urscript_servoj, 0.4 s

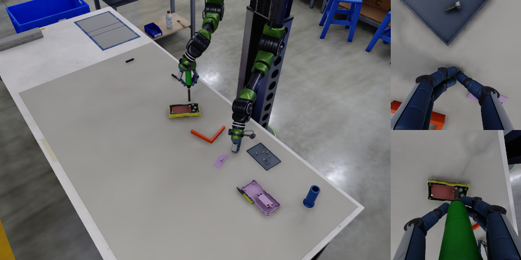R joints -39 3 94 -33 -76 -120, 457 14 944, -1 1 -100, -95 32 2, 21, tips 0 -19 145, 12 18 146, -12 20 147. L joints 24 2 66 -16 -29 -157, 462 408 777, -1 1 -100, 81 59 0, 0, tips 0 9 146, 12 -6 147, -12 -6 147. Torso joints 796. Base. Camera 1236 1101 1995, -42 -55 -73, -80 61 0
servoj([-0.6829, 0.0535, 1.6373, -0.5803, -1.3274, -2.0890]) # right
rq_move(213) # right
set_thumb([0.000, -0.019, 0.145]) # right
set_index([0.012, 0.018, 0.146]) # right
set_middle([-0.012, 0.020, 0.147]) # right
servoj([0.4204, 0.0399, 1.1456, -0.2747, -0.5136, -2.7423]) # left
rq_move(255) # left
set_thumb([0.000, 0.009, 0.146]) # left
set_index([0.012, -0.006, 0.147]) # left
set_middle([-0.012, -0.006, 0.147]) # left
set_torso([0.796])
set_base([0.000, 0.000, 0.0000])

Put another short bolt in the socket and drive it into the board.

servoj([-0.6832, 0.0534, 1.6404, -0.5800, -1.3297, -2.0903]) # right
rq_move(244) # right
set_thumb([0.000, -0.009, 0.142]) # right
set_index([0.012, 0.013, 0.144]) # right
set_middle([-0.012, 0.009, 0.143]) # right
servoj([0.4201, 0.0396, 1.1425, -0.2752, -0.5108, -2.7405]) # left
set_thumb([0.000, -0.008, 0.137]) # left
set_index([0.012, 0.008, 0.141]) # left
set_middle([-0.012, 0.007, 0.141]) # left
set_base([0.000, 0.000, 0.0001])
